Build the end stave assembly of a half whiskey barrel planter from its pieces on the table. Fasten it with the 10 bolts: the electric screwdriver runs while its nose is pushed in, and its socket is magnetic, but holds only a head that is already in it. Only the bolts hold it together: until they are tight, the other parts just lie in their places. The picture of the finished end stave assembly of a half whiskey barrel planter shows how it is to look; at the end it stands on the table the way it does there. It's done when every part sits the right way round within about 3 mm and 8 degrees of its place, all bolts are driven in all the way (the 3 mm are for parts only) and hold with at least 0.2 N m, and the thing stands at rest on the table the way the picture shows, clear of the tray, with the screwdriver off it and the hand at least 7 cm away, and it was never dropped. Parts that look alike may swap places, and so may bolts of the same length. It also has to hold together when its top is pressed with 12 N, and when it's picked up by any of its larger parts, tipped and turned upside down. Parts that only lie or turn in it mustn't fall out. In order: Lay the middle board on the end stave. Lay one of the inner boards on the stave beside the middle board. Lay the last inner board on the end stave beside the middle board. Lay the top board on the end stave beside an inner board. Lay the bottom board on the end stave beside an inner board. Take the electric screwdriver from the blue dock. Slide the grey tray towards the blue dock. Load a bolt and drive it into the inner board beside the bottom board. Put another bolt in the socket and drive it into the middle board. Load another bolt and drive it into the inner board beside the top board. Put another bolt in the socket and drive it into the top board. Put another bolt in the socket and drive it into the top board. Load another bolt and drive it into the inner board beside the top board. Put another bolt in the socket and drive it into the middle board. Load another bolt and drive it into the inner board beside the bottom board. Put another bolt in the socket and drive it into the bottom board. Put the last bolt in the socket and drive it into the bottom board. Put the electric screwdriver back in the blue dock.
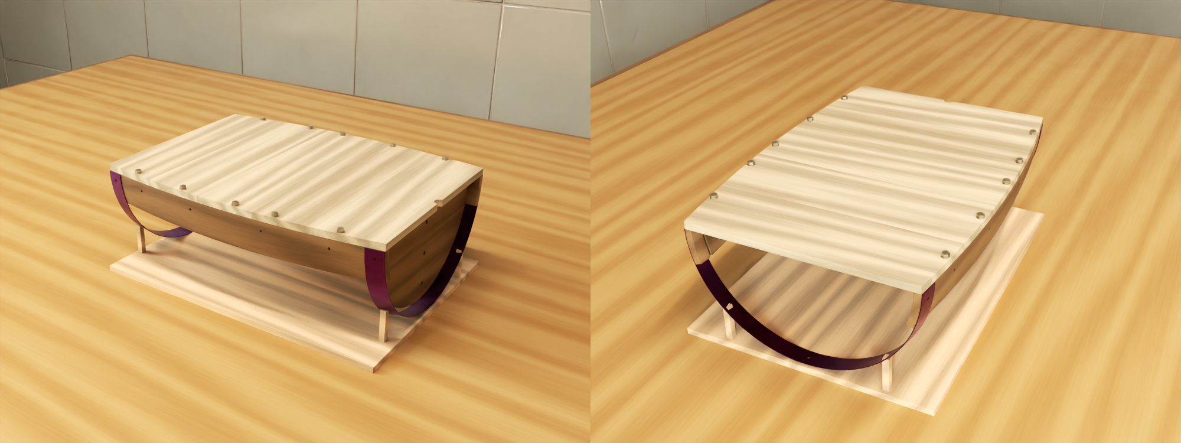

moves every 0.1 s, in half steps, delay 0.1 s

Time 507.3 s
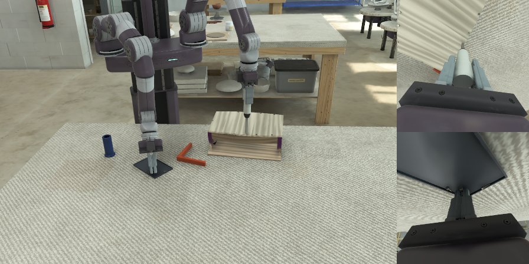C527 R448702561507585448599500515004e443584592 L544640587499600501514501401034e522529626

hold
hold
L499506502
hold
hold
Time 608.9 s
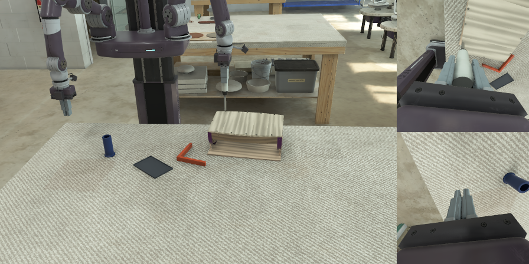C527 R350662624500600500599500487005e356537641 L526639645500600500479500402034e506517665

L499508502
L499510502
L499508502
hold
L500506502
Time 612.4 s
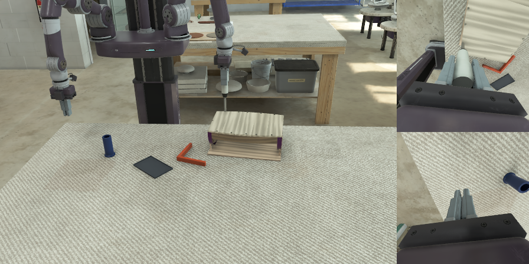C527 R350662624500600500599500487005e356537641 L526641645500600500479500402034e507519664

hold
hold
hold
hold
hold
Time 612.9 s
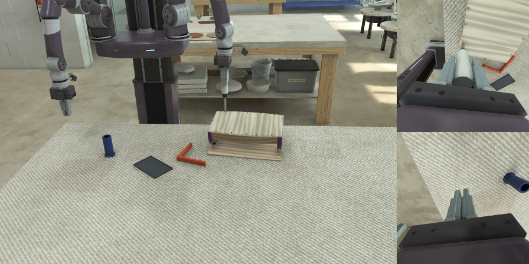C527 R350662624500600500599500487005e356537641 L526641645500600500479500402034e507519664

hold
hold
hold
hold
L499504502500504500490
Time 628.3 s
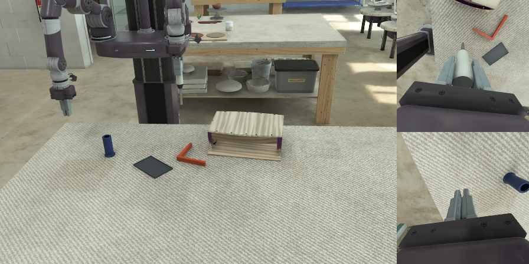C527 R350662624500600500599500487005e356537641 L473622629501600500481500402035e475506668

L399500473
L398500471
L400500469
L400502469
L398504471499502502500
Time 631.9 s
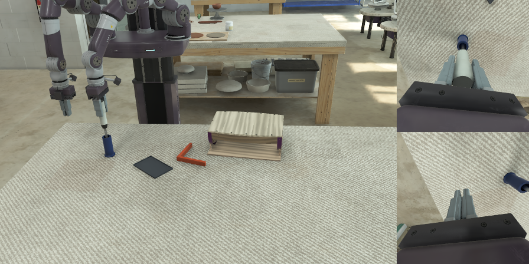C527 R349662624500600500599500487005e356537641 L394656605501600501479501402035e426549642

L502528501
L502512501
hold
hold
hold
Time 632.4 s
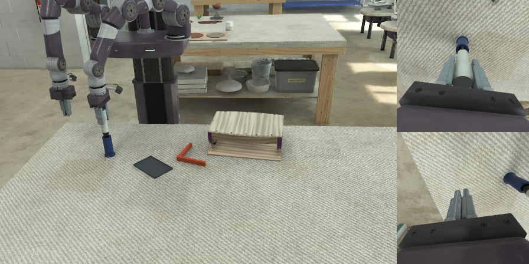C527 R349662624500600500599500487005e356537641 L394663605500600500479500402035e425555641

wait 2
L502500501
L503504503
L503506503
L502508501
L502508501
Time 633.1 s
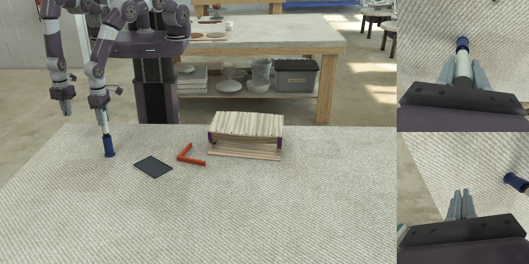C527 R349662624500600500599500487005e356537641 L394665605500600500479500402035e425556641

L500506502
L500506502
L502506501
L502504501
L502496501
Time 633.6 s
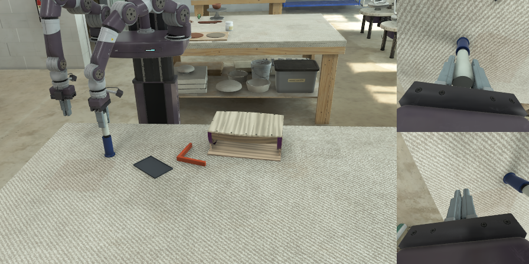C527 R350662624500600500599500487005e356537641 L394667605501600501479501402035e424558640

hold
hold
hold
hold
hold
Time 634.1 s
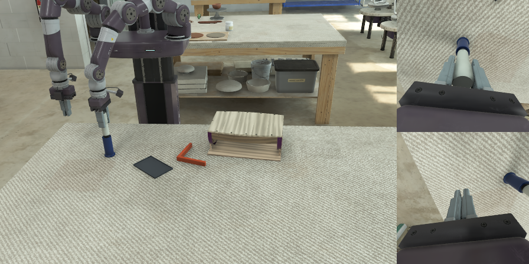C527 R349662624500600500599500487005e356537641 L394667605500600500479501402035e425558640

L502498501500500500535
hold
hold
hold
L500498502
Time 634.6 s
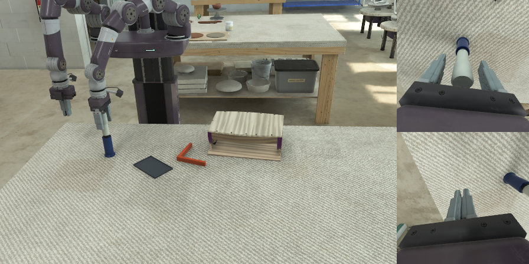C527 R349662624500600500599500487005e356537641 L394667605500600500479501402070e425558640

L500490502
L502476501
L503458503
L503440503
L503432503
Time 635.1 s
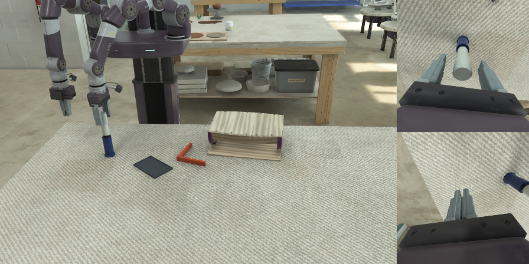C527 R349662624500600500599500487005e356537641 L394661605500600500479500402070e425554641

L502432501
L502444501
L502460501
L502480501
L502492501
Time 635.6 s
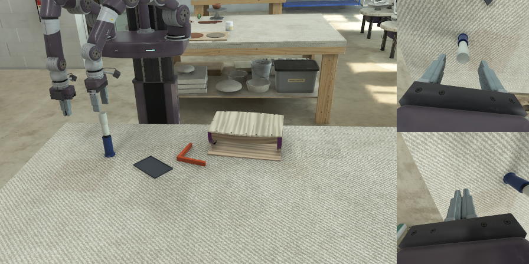C527 R349662624500600500599500487005e356537641 L394646605500600500479500402070e428542644

hold
hold
hold
hold
hold
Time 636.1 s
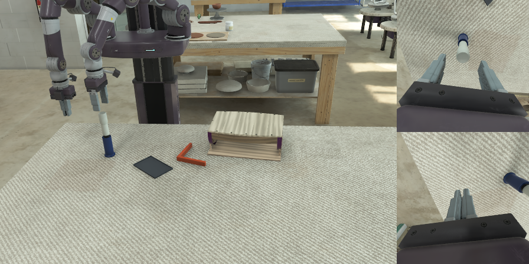C527 R349662624500600500599500487005e356537641 L394646605500600500479501402070e428542644

hold
hold
hold
hold
hold
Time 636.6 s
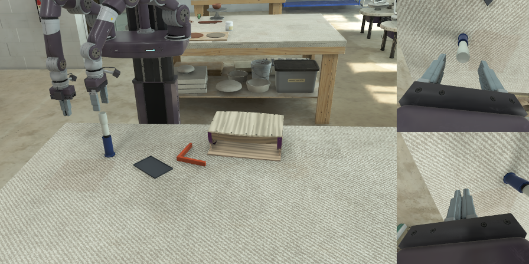C527 R349662624500600500599500487005e356537641 L394646605500600500479501402070e428542644

done
